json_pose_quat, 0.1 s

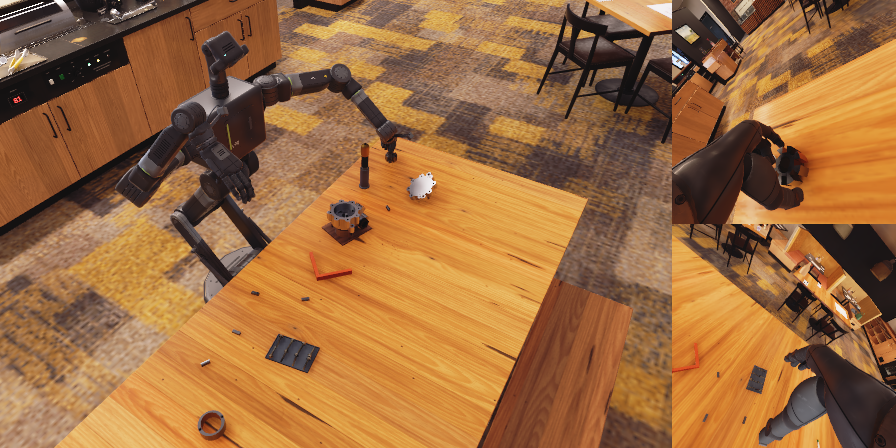R 430 -399 523, 0 0 -100, 100 0 0, 96, tips 15 -12 123, 21 106 124, 4 106 125, -13 107 122, -28 104 102. L 399 612 23, 0 0 -100, 35 -94 0, 44, tips 15 -6 124, 15 -87 125, 6 -44 74, -10 -40 66, -22 -39 59. Base. Camera 1277 -1152 1383, -42 61 -67, 84 55 -2
{"right": {"position": [0.430, -0.399, 0.523], "rotation": [0.000, -0.708, -0.707, 0.003], "gripper": 0.096, "thumb": [0.015, -0.012, 0.123], "index": [0.021, 0.106, 0.124], "middle": [0.004, 0.106, 0.125], "ring": [-0.013, 0.107, 0.122], "little": [-0.028, 0.104, 0.102]}, "left": {"position": [0.399, 0.612, 0.023], "rotation": [0.002, 0.985, 0.175, 0.002], "gripper": 0.044, "thumb": [0.015, -0.006, 0.124], "index": [0.015, -0.087, 0.125], "middle": [0.006, -0.044, 0.074], "ring": [-0.010, -0.040, 0.066], "little": [-0.022, -0.039, 0.059]}, "base": [0.000, 0.000, 0.000]}

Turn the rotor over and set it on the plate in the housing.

{"right": {"rotation": [0.001, -0.708, -0.707, 0.003]}, "left": {"position": [0.399, 0.612, 0.022], "gripper": 0.043, "thumb": [0.015, -0.007, 0.124], "index": [0.015, -0.085, 0.125]}}
